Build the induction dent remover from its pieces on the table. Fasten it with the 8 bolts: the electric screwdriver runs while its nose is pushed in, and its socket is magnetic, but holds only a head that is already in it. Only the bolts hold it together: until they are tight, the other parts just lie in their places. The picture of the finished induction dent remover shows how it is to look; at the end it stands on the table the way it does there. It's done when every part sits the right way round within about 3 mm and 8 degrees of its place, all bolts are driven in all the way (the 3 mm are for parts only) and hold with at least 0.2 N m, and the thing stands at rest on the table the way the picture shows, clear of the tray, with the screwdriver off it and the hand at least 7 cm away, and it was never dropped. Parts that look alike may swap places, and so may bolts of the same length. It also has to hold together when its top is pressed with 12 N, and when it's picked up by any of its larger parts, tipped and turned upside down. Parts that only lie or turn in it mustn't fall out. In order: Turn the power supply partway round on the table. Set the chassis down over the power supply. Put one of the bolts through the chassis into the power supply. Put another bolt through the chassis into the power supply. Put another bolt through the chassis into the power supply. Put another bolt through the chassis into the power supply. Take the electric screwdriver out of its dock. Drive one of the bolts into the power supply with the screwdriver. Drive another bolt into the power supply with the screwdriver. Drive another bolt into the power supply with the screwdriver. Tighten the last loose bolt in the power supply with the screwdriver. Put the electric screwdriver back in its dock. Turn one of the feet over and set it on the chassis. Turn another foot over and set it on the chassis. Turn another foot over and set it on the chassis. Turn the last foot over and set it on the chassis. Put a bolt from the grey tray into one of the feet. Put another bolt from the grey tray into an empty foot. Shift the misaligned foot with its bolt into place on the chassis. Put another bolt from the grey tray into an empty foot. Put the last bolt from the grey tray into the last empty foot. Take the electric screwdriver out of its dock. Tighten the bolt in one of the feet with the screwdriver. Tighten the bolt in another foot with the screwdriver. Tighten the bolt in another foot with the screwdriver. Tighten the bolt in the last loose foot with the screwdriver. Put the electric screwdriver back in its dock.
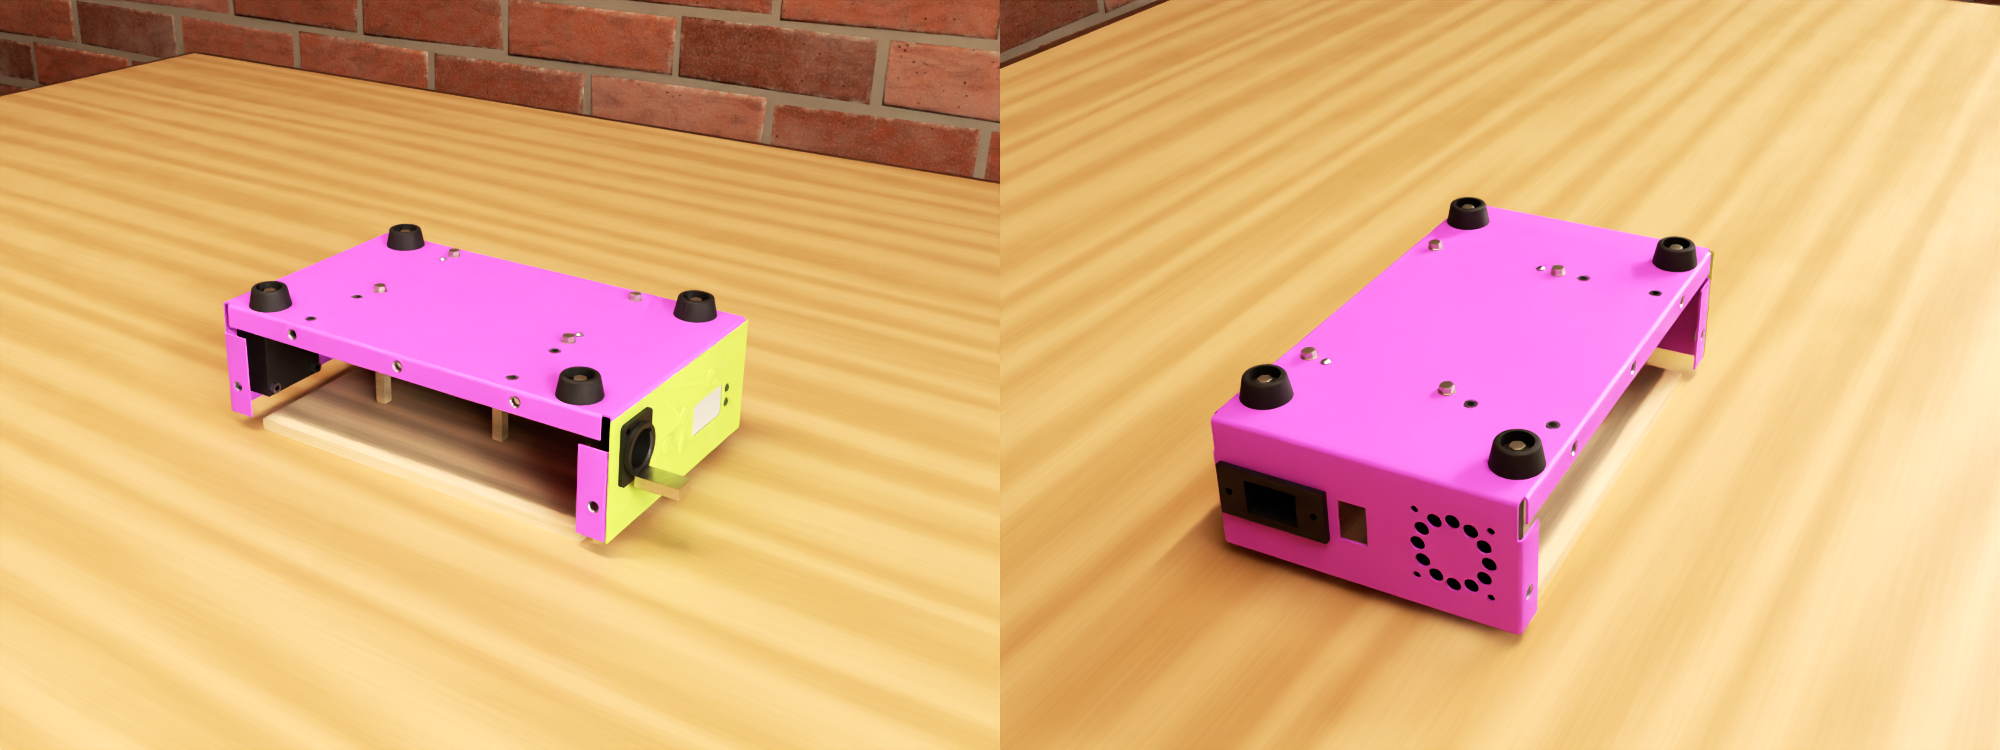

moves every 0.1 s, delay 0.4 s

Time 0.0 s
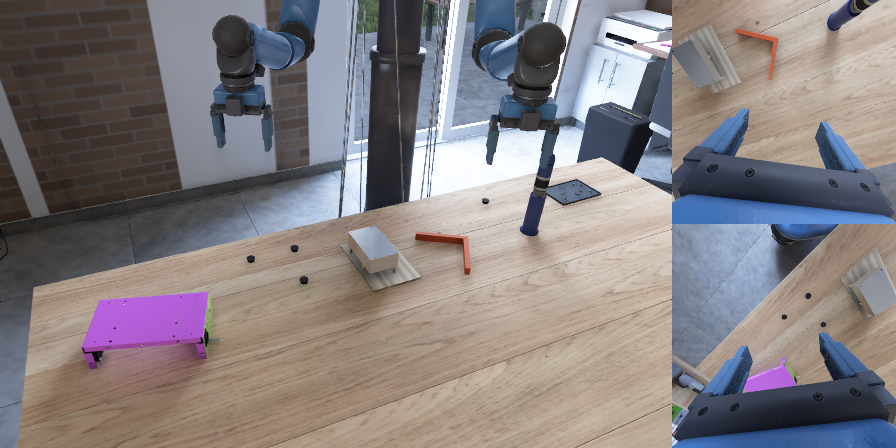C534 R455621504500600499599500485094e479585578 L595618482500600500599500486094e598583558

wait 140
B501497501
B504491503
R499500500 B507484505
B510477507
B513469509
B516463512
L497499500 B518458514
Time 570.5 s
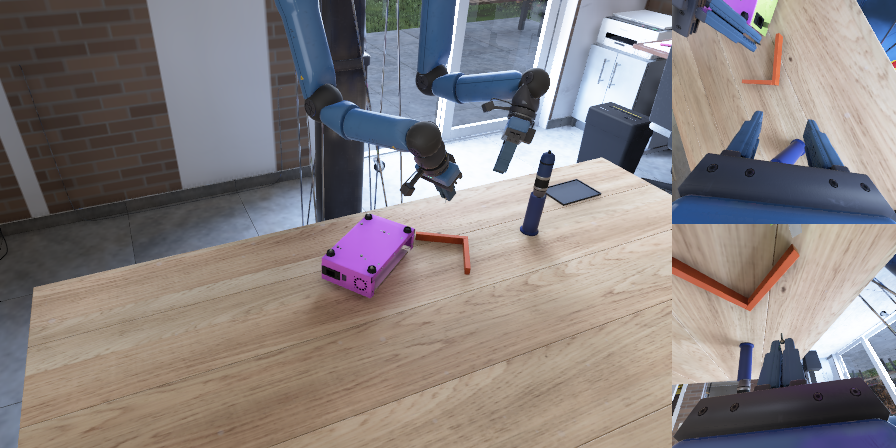C534 R574663525541583539431500573006e497618560 L610654541469584456527552581058e576623623

R480502483499501499500 L524478500496520475500
R478505484 L523479498497521475500
R479507487499501500500 L518484496499519478500
R482508490 L512491494499515483500
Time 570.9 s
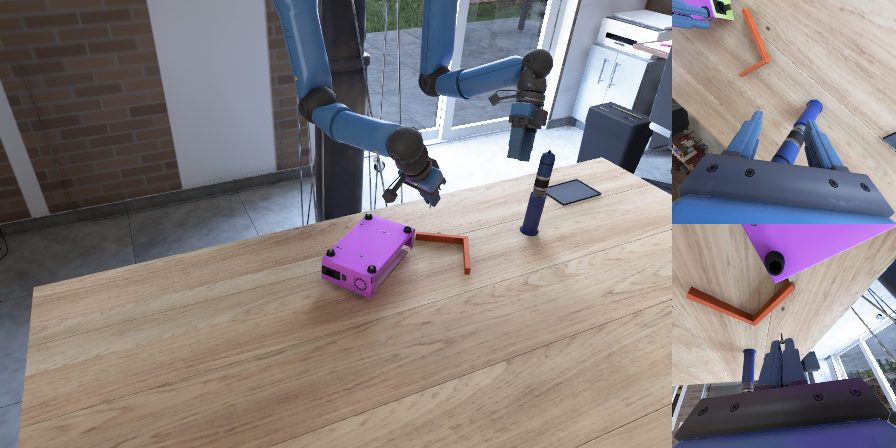C534 R562662516541583539431500572006e493618558 L621643541491588454574537556058e578623621

R488509494 L507499492499509489500
R494509497 L503506492500504494500
R498507498 L502508494500502498500
R500505499 L501507496
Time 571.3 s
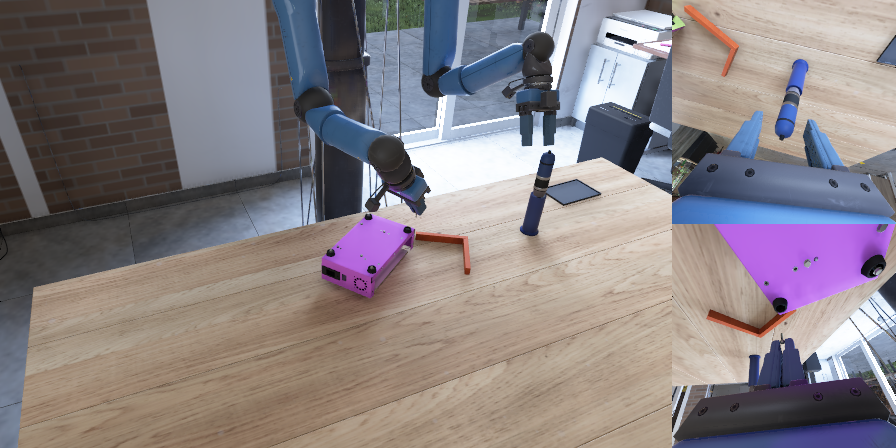C534 R553665510542583538432501573006e490618557 L630635540507587452595508530058e580623619

L501504498
hold
R499500500
hold
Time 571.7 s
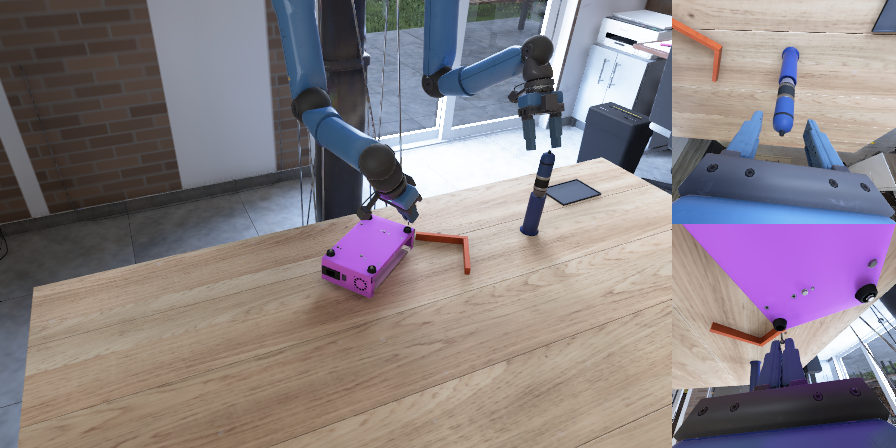C534 R551668508542583538432501573006e490618557 L632637537511586451597501523058e580623619

hold
hold
hold
hold
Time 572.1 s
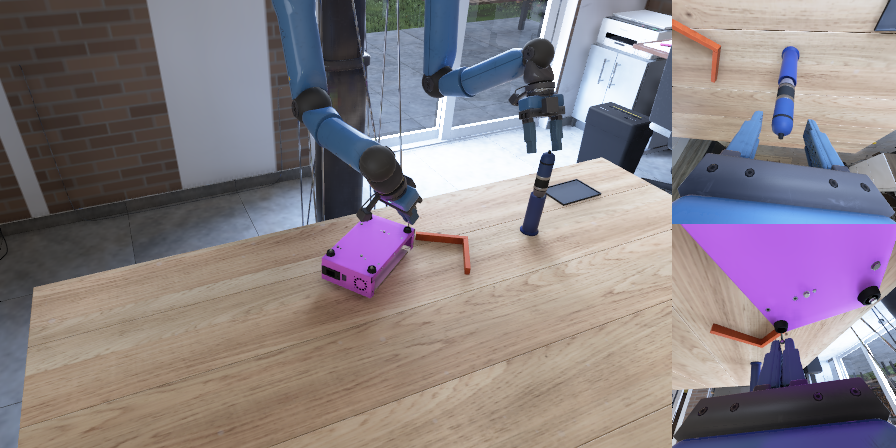C534 R551669508542583537432501573006e490618557 L632638536511586451597501523058e580623619

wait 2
R500501500
R500505500
R499507500
R499506499
R499504499
R499502500
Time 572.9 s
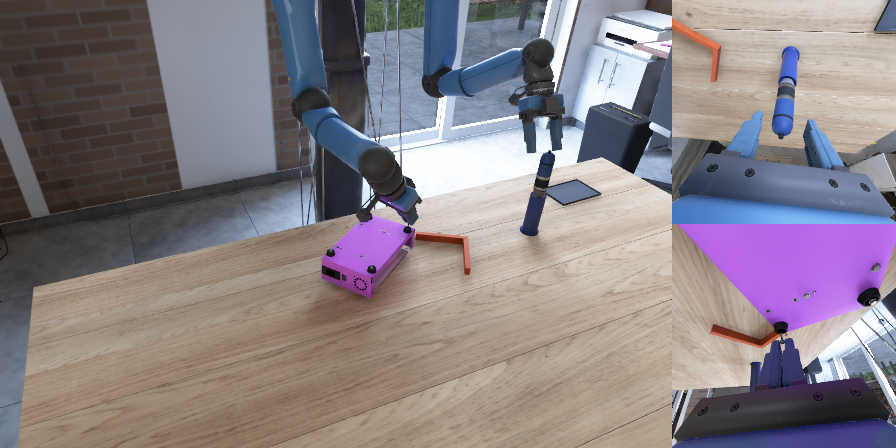C534 R551670508542583537432501573006e490618557 L632638536511586451597501523058e580623619

hold
hold
hold
hold
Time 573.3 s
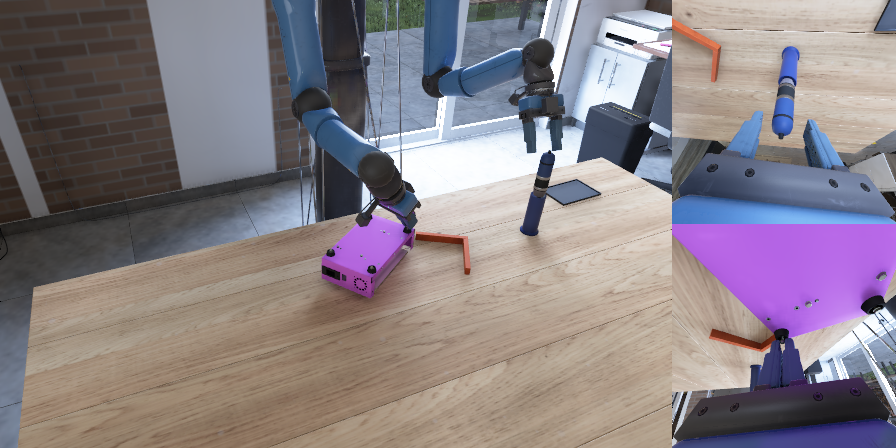C534 R550672508542583537432501573006e490618556 L632638536511586451597501523058e580623619

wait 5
R499499500
hold
R499500500500500500514
R500500500500500500504
hold
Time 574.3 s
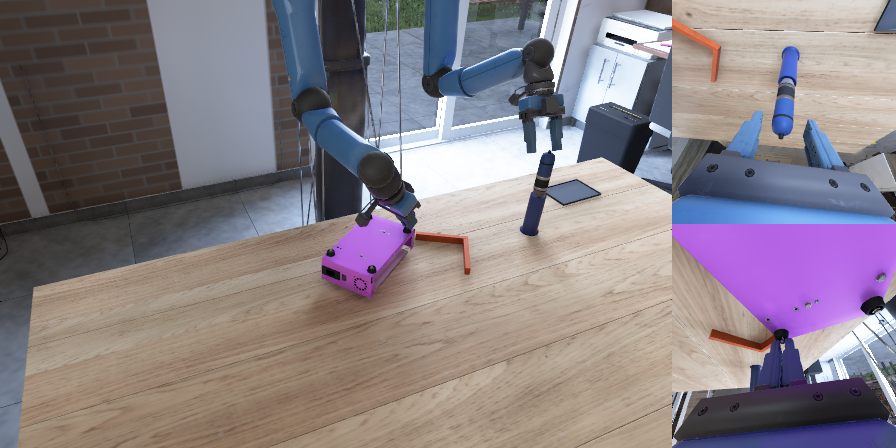C534 R550672508542583537432501573006e490618557 L632638536511586451597501523058e580623619

hold
hold
hold
hold
hold
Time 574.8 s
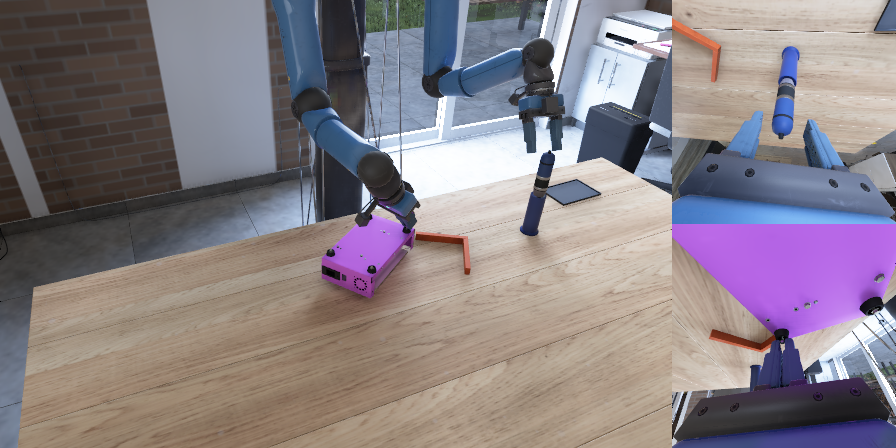C534 R550672508542583537432501573006e490618557 L632638536511586451597501523058e580623619

hold
hold
hold
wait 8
R500500500500500500518
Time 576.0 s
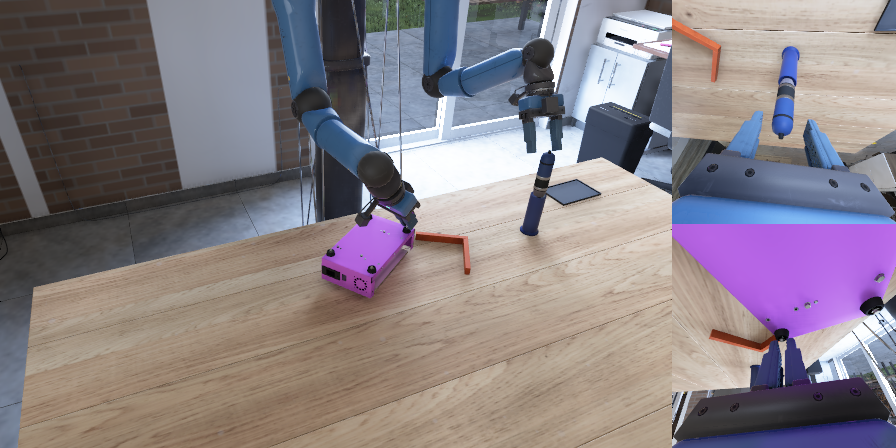C534 R550672508542583537432501573010e490618557 L632638536511586451597501523058e580623619

hold
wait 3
R499500499497500503500
R499501499494500507500
R499501500492500509500
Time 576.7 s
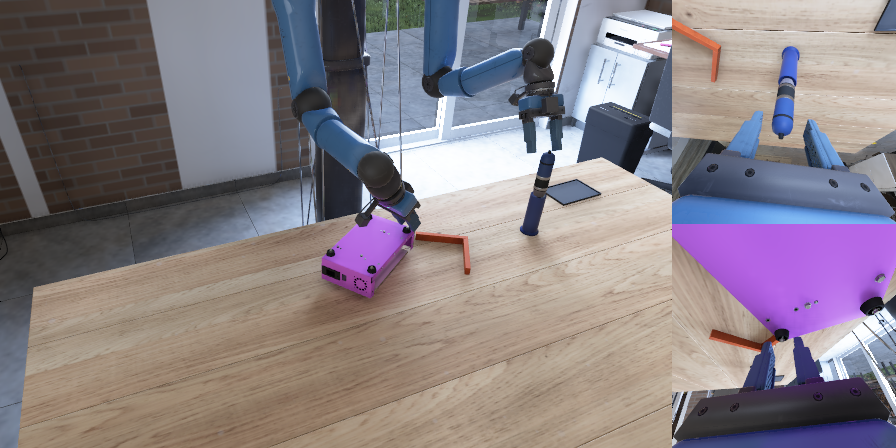C534 R550672508542583537432501573028e490618557 L632638536511586451597501523058e580623619

R499501500491501510500
R499502499492501510500
R499503499493500509500
R499504499495500505500
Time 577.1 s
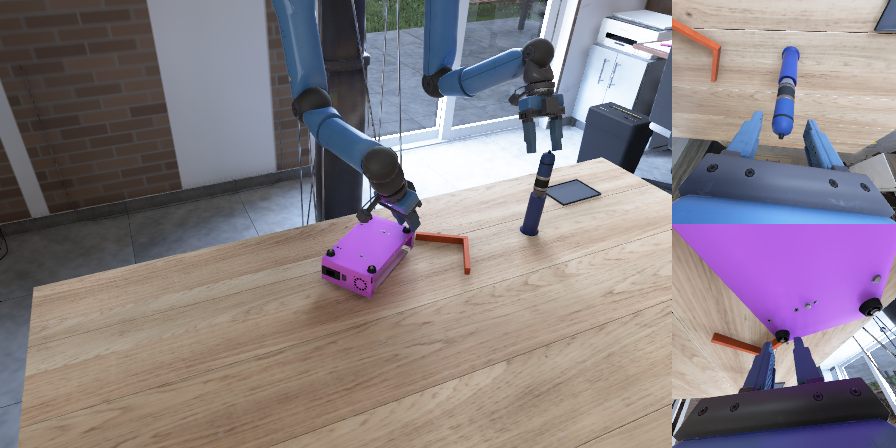C534 R550672507534589530432501573028e490618559 L632638536511586451597501523058e580623619

R499505500
hold
R500501500
R500500500500500500472
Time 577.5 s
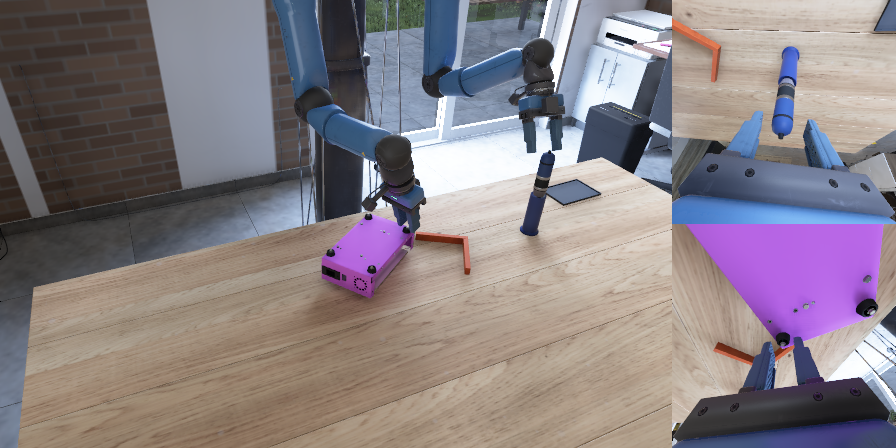C534 R549674507523595520432501574028e491619561 L632638536511586451597501523058e580623619

hold
hold
hold
hold
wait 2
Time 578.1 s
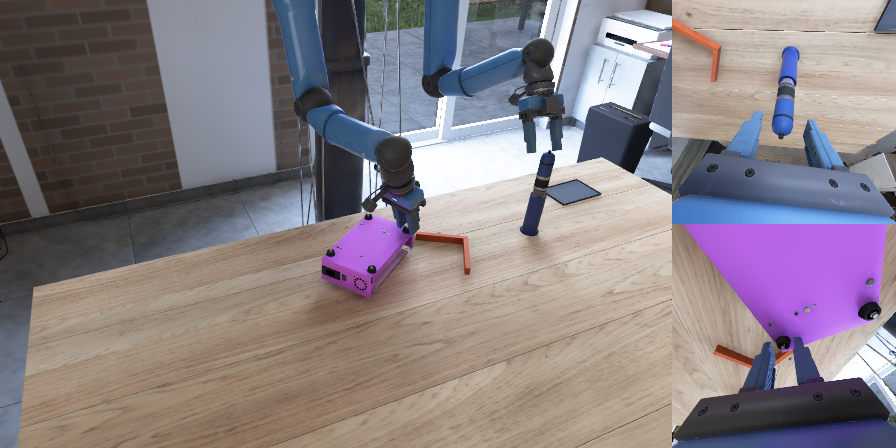C534 R549675507523595520432501574028e491619561 L632638536511586451597501523058e580623619

R501500501
R502500502
R499500502
R497499501
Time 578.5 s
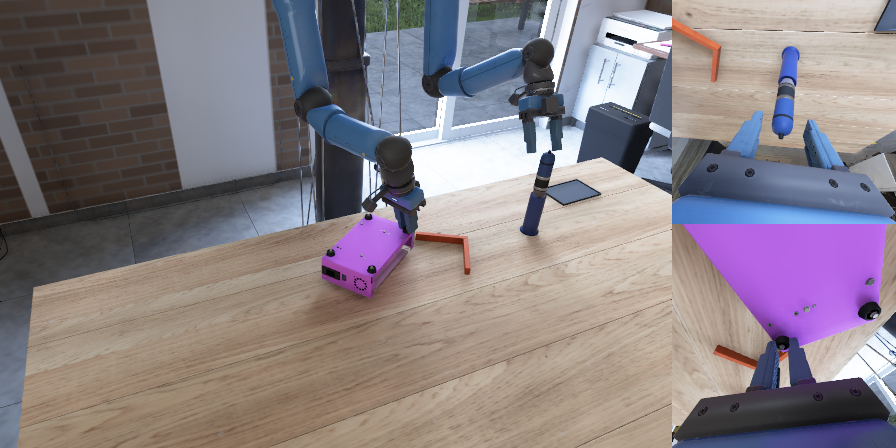C534 R549675507523595520432501574017e491619561 L632638536511586451597501523058e580623619

R499500499
R502500499
R502500501
R500500502
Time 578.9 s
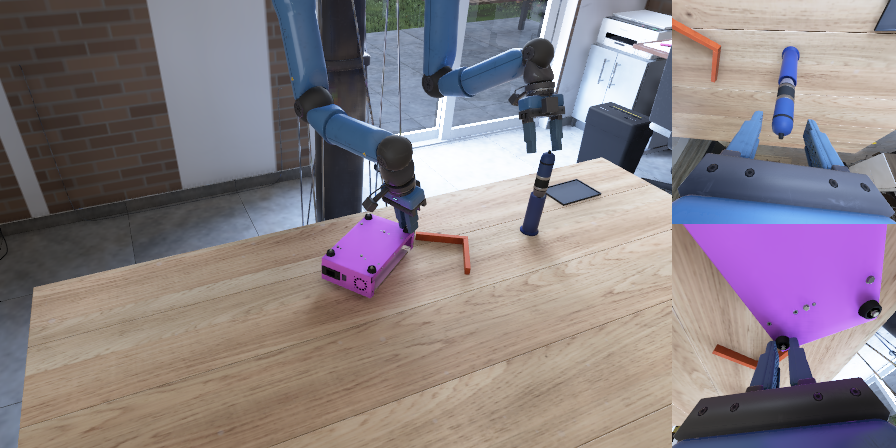C534 R549675507524595520432501574017e491619562 L632638536511586451597501523058e580623619

R499500500
R499501498
R500500498
R501500500
